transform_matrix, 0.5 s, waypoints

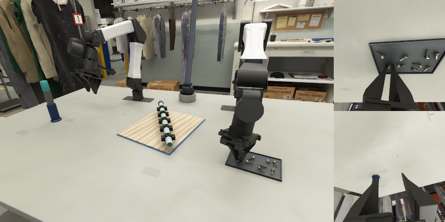R 313 -402 127, 39 -13 -91, 31 95 0, 61. L 480 300 16, 23 -10 -97, 41 91 0, 13. Camera 971 268 381, -84 -35 -41, -37 93 -4
right matrix: -0.866 0.306 0.395 0.313 0.278 0.952 -0.126 -0.402 -0.415 0.001 -0.910 0.127; gripper: 0.061
left matrix: -0.881 0.414 0.228 0.480 0.402 0.910 -0.101 0.300 -0.250 0.003 -0.968 0.016; gripper: 0.013

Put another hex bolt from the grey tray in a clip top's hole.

right matrix: -0.867 0.303 0.395 0.313 0.276 0.953 -0.125 -0.402 -0.415 0.001 -0.910 0.127
left matrix: -0.883 0.415 0.218 0.478 0.402 0.910 -0.101 0.299 -0.241 -0.002 -0.971 0.020; gripper: 0.000
